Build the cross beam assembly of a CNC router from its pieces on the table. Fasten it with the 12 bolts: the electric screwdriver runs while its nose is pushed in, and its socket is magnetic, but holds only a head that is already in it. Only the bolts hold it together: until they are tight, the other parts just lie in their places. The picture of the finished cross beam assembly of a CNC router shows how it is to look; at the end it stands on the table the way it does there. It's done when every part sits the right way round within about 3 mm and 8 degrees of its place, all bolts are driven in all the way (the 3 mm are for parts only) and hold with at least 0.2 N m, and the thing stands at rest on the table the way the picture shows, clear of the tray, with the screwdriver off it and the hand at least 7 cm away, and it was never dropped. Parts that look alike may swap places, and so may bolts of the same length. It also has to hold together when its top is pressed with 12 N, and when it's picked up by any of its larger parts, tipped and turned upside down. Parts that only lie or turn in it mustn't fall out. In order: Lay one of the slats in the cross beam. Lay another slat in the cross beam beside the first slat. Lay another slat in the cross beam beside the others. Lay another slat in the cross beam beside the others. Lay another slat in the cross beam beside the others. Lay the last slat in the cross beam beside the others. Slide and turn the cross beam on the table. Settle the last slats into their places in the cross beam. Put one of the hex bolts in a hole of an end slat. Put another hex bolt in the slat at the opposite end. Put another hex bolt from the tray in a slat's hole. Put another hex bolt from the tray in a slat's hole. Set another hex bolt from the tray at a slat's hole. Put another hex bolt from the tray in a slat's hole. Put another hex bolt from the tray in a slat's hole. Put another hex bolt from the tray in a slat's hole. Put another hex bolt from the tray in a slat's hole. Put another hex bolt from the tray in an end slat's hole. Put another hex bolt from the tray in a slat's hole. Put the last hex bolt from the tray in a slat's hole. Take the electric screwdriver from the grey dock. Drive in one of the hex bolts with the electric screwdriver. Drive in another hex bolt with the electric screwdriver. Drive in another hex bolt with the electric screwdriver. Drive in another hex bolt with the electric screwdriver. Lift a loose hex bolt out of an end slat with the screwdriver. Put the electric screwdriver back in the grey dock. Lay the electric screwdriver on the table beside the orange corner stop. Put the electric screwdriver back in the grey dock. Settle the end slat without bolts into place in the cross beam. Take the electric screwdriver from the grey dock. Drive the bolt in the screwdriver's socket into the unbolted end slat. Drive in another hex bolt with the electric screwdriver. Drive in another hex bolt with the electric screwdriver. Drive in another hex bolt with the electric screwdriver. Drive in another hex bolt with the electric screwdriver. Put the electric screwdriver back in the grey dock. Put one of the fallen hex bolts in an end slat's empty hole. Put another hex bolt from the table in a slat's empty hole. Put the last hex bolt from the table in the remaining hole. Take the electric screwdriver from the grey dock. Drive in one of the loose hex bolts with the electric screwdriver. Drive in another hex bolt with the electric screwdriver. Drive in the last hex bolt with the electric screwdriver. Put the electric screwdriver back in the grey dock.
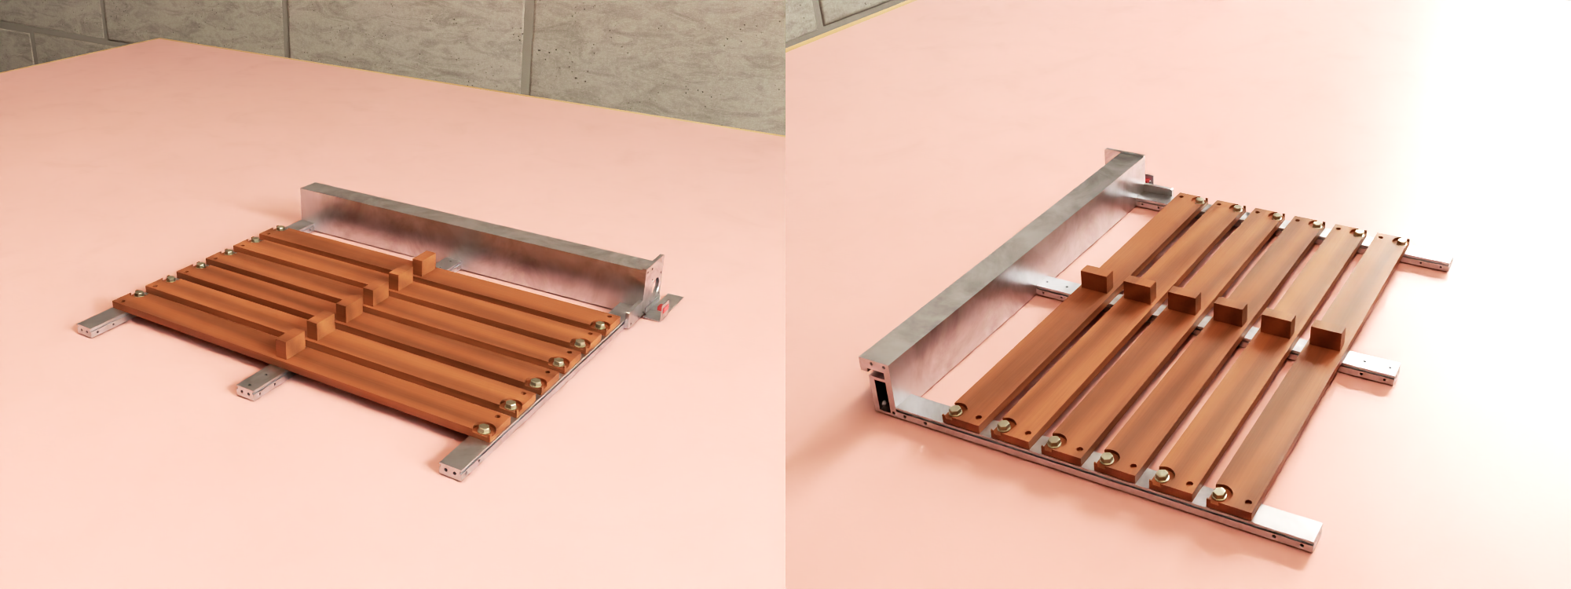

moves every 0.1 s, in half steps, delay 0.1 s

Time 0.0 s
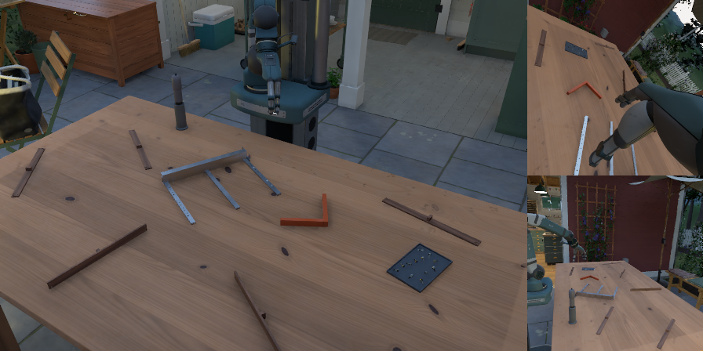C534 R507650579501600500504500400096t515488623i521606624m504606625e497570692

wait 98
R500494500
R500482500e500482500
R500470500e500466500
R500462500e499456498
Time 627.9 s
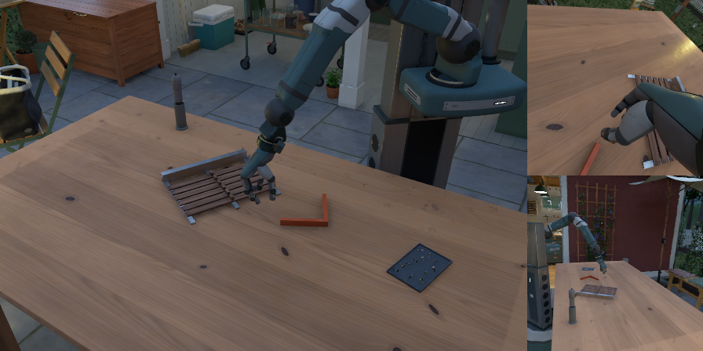C534 R500691514533591475408537513015t516526624i515568625m506544574e563566549

R530500459499532480500
R529502462499532480500
R531504461501532481500
R532502462503532480500
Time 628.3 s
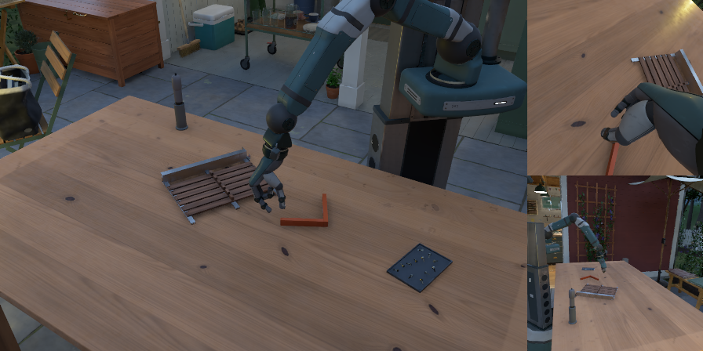C534 R507691505540585465420551533015t516526624i515568625m506544574e565568544

R533500464504532482500
R535500463507532483500
R536500465507532483500
R535500463509534484500
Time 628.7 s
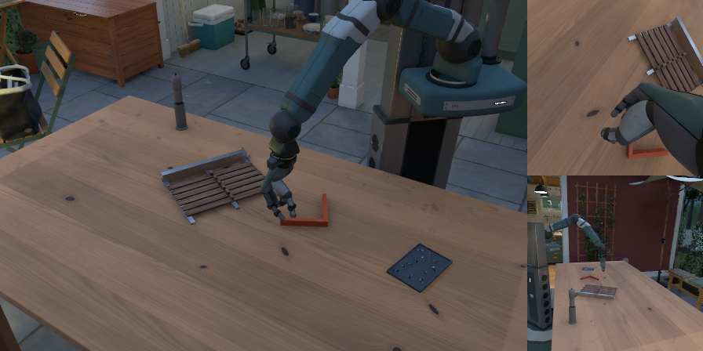C534 R514691496541581458439559552015t516526624i515568625m506544574e567569539

R537500464510534485500
R539498463513532486500
R539498463513532486500
R538500466516532487500
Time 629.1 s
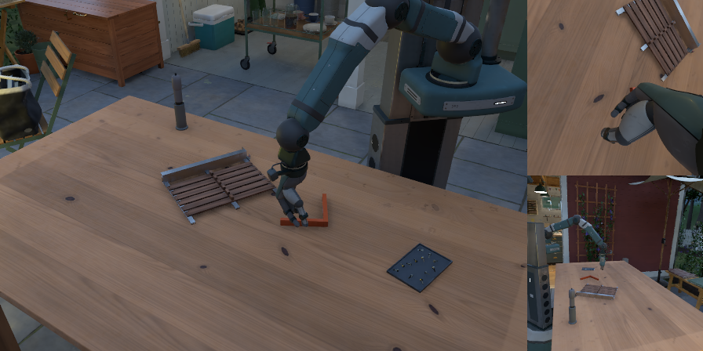C534 R522691488539580454461560570015t516526624i515568625m506544574e569572533

R543502466517530489500
R546502464518530491500
R547500465520530491500
R548498467521530493500
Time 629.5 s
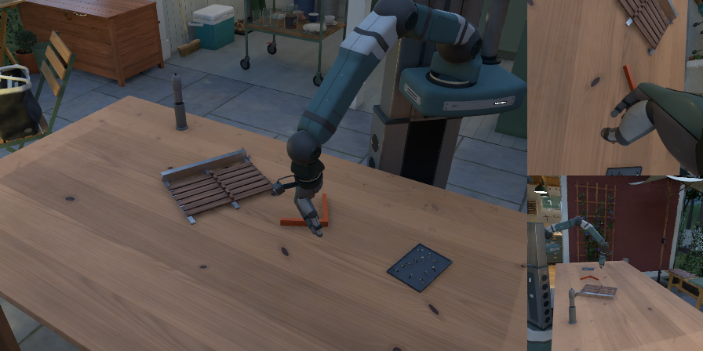C534 R532691480534583456484551584015t516526624i515568625m506544574e573575526

R549498469523530497500
R548498467524528498500
R552498465526526497500
R556498465528526501500
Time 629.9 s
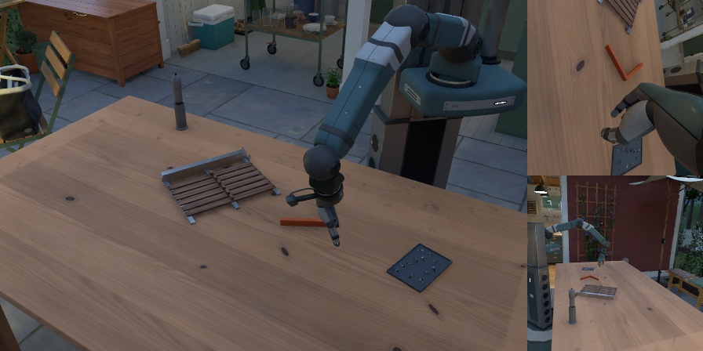C534 R543691473527589464505536593015t516526624i515568625m506544574e578579519

R561498465527524504500
R565498465528522505500
R573498463531520506500
R584500462531518511500
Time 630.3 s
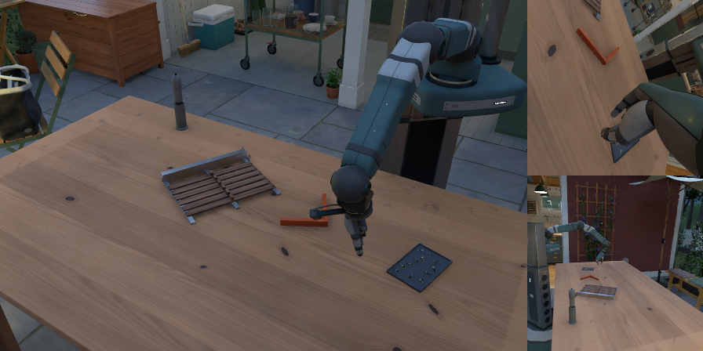C534 R557690465519596480522515596015t516526624i515568625m506544574e585586510

R594502463526510511500
R596502467515498508500
R588504473506488503500
R578510481503484501500
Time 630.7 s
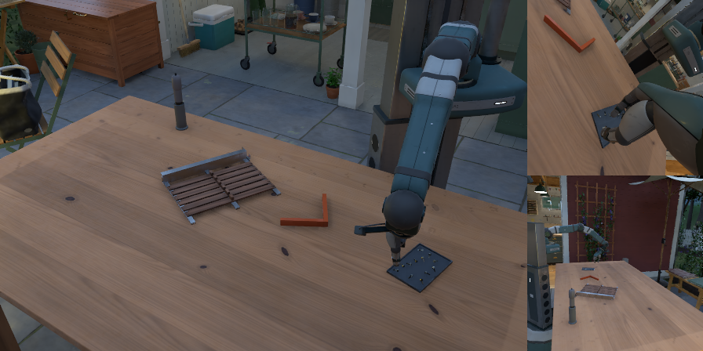C534 R580691457511599496524501597015t516526624i515568625m506544574e600591500

R561520487502486499500
R536536494
R512538498499496498500
R500520500
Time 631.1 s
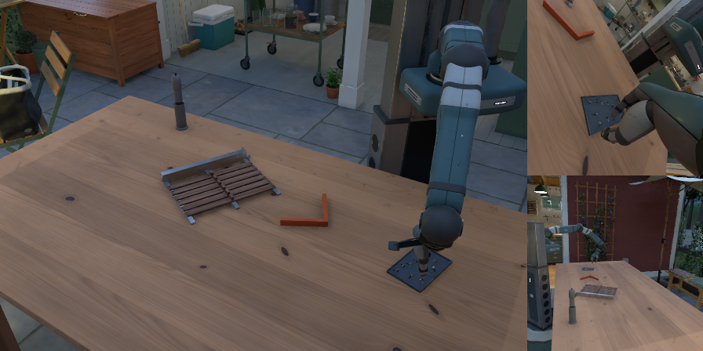C534 R589697455511599498517500599015t516526624i515568625m506544574e606594498

R498504501
hold
hold
hold
B497500500
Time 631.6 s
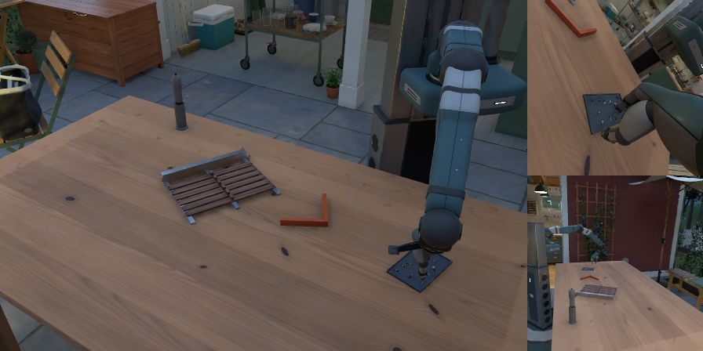C534 R589698455512599497516501599015t516526624i515568625m506544574e606595498

B488500500
B475500500
B462500500
B452500500
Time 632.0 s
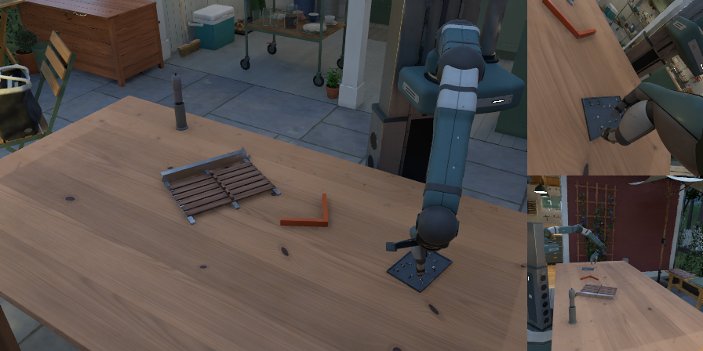C534 R588698460512599498516500599015t516526624i515568625m506544574e605595503

B444500500
B439500500
B437500500
B439500500
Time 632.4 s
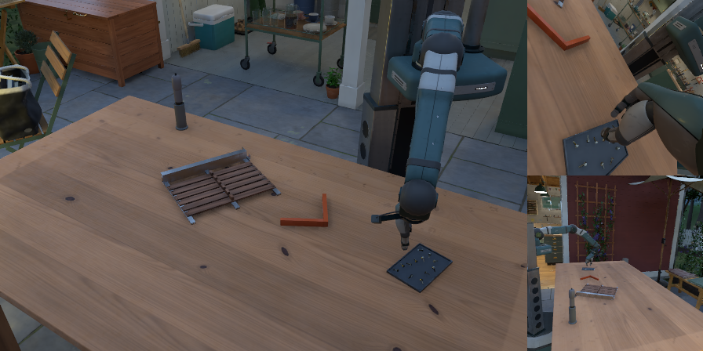C534 R585698484512599497516501599015t516526624i515568625m506544574e601595526

B444500500
B451500500
B461500500
B473500500
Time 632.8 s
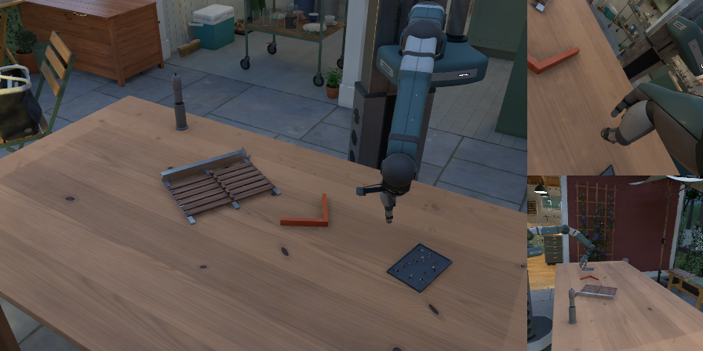C534 R581698508512599497516501599015t516526624i515568625m506544574e597595550

B486500500
R499502498 B497500497
R491502500500502500500 B505500489
R478500505500506500500 B510500478
